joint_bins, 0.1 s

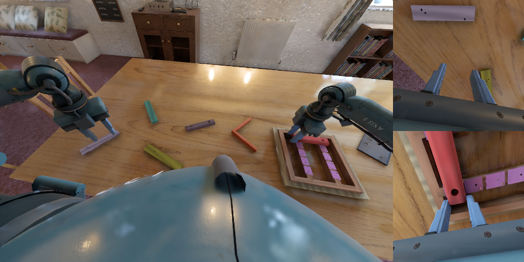R joints 59 55 -64 91 -106 90 122, 484 -328 40, 0 2 -100, -100 1 0, 31. L joints 91 93 -92 131 -91 90 -100, 301 369 132, 0 0 -100, 66 -75 0, 46. Torso joints 329. Base. Camera 102 13 489, 59 11 -80, 18 -98 0

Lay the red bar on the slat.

128 127 128 127 128 128 128 105 128 128 128 128 128 128 128 106 128 128 128 128
